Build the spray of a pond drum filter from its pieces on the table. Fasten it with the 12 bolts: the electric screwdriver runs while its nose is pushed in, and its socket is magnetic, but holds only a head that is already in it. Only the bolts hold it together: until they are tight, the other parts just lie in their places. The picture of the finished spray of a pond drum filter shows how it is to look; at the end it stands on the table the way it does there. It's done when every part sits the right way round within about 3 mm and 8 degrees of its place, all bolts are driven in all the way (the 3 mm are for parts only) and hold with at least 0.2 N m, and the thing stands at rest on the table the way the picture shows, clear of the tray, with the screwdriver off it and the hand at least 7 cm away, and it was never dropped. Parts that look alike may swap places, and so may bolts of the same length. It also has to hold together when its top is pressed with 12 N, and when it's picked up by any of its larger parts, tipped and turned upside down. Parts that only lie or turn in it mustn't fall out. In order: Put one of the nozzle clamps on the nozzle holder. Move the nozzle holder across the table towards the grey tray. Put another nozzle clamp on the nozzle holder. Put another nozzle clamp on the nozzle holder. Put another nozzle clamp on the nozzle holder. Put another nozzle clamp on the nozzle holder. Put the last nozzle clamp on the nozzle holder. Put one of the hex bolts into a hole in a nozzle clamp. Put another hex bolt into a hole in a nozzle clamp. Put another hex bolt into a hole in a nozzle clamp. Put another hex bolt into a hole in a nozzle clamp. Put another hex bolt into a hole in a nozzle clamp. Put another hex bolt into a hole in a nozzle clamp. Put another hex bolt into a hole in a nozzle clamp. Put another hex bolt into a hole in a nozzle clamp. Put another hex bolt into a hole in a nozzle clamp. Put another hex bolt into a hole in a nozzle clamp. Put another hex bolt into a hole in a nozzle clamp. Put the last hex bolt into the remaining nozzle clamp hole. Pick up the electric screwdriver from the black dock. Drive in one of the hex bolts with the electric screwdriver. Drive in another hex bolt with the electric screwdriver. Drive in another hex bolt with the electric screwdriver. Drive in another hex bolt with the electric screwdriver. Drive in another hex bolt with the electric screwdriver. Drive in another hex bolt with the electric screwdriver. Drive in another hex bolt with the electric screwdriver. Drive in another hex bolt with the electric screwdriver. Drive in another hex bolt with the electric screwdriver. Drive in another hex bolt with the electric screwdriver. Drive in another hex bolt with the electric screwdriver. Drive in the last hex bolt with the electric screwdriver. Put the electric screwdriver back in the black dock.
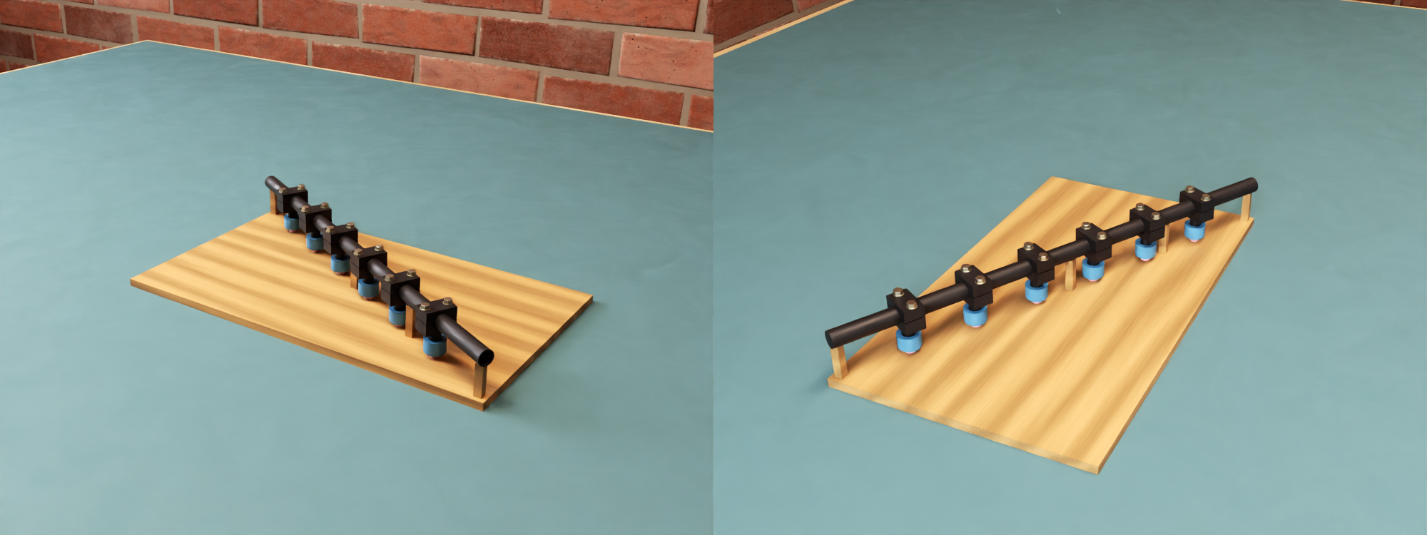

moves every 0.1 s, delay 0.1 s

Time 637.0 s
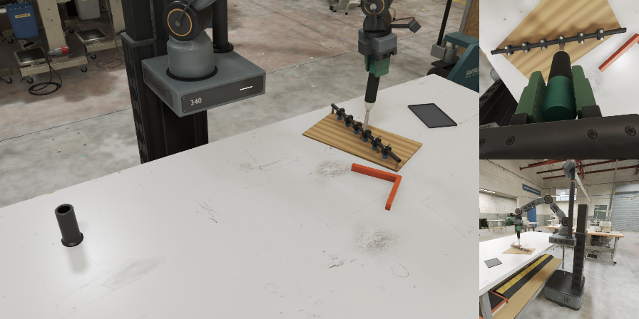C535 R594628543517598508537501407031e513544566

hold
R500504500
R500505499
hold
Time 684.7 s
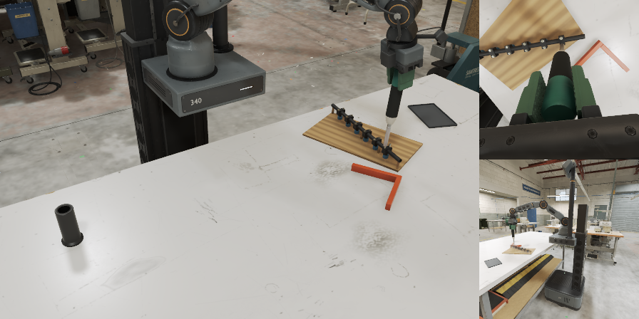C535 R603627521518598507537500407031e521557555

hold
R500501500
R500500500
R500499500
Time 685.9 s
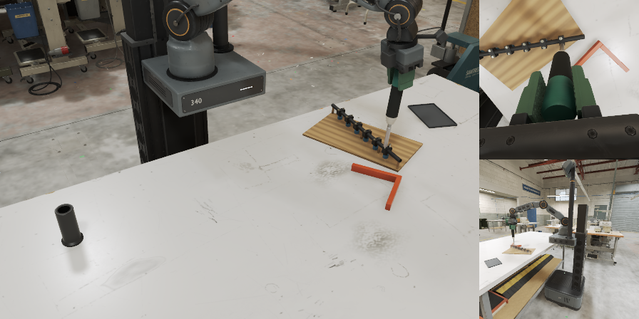C535 R603627520517598508537501407031e521557555

hold
R500500500
R500503500
R500505499
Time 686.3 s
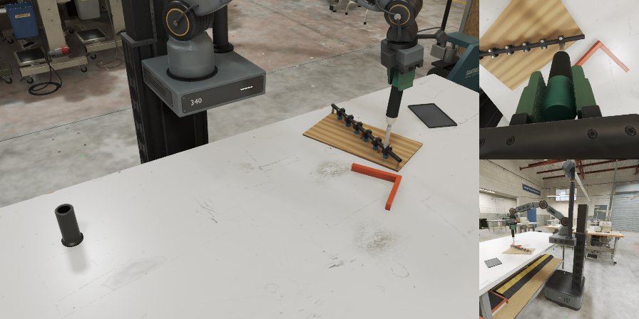C535 R603627520517598508537501407031e521557555

R500507499
hold
hold
hold
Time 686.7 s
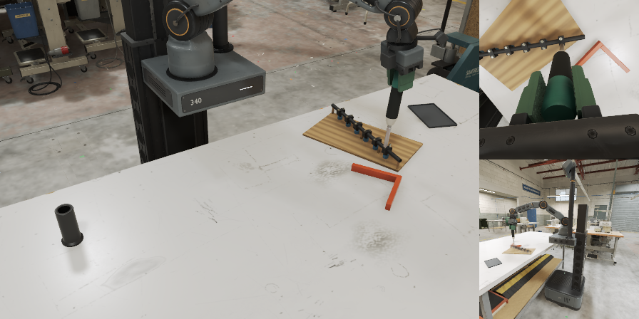C535 R603627520517598508537501407031e522558554

R500504500
hold
hold
hold
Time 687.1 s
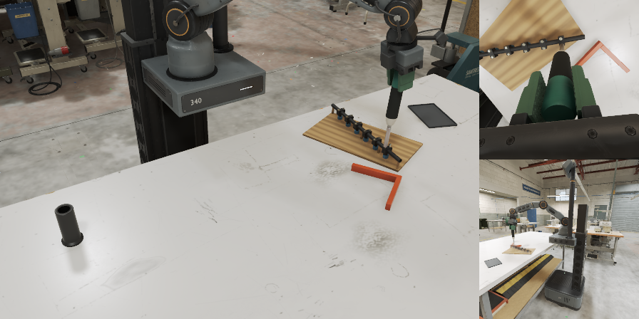C535 R603627520517598508537501407031e522558554

hold
hold
R500505500
hold
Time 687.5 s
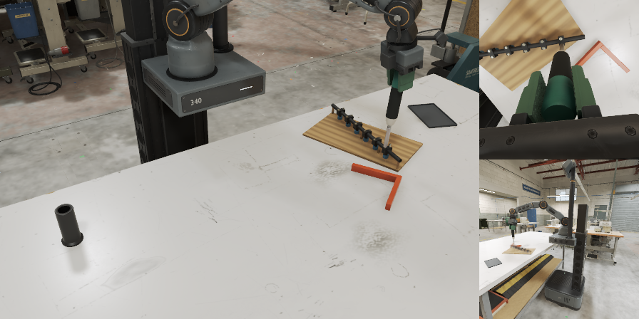C535 R603627520517598508537501407031e522558554

hold
R500505500
hold
hold
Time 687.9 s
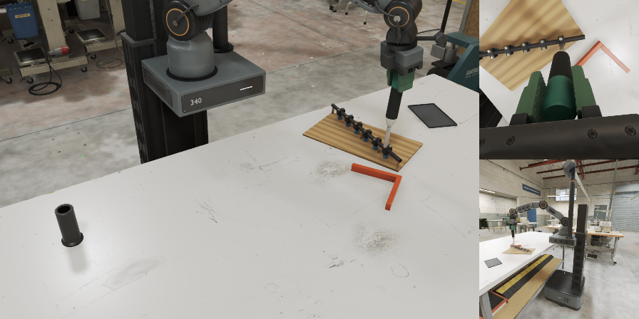C535 R603628520517598508537501407031e522558554

hold
hold
hold
hold
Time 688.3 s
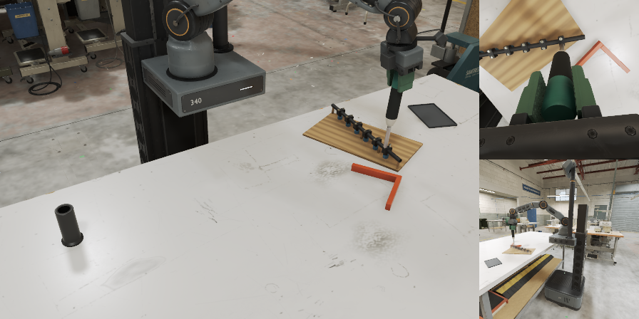C535 R603628520517598508537501407031e522558554

hold
hold
R500505500
hold
